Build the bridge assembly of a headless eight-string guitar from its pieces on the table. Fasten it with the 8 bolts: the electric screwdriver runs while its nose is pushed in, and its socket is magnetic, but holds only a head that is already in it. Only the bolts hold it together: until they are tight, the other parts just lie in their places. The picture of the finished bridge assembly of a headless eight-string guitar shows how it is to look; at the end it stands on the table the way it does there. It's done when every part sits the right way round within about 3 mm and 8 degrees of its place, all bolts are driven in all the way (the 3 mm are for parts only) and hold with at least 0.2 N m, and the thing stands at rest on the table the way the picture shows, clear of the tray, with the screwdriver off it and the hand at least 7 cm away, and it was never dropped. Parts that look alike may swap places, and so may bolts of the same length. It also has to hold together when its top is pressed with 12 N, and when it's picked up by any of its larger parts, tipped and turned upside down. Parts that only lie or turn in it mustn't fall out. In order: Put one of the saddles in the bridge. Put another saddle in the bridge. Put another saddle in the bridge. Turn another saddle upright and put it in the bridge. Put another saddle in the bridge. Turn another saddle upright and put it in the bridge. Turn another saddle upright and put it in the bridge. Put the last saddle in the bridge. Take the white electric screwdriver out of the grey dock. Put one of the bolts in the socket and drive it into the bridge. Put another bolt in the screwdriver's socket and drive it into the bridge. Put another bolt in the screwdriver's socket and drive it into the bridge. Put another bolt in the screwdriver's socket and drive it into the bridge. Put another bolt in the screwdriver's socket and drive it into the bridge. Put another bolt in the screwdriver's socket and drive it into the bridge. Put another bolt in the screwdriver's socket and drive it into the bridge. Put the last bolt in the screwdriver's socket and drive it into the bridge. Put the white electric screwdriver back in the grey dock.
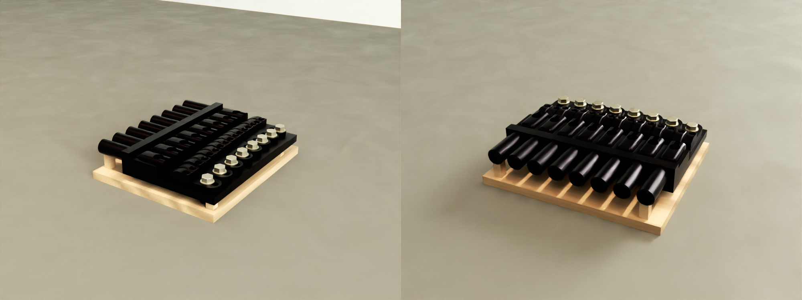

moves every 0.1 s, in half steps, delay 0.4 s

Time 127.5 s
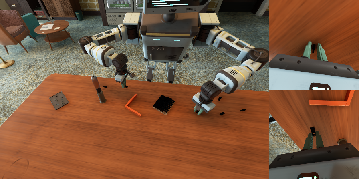C548 R473665405500600501463501407012e412609451 L588680357500600500447500585020e654609393

R602500474500516500500
R603502475498516499500
R605502475498514499500e589504436
R600504477500510500500
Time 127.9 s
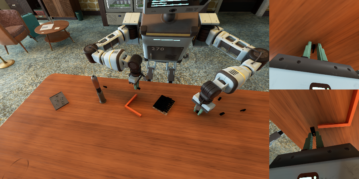C548 R498665399499600501451500413012e430614426 L588680357500600500447500585020e654609393

R594508476500508500500
R578516480
R557522488
R535524492
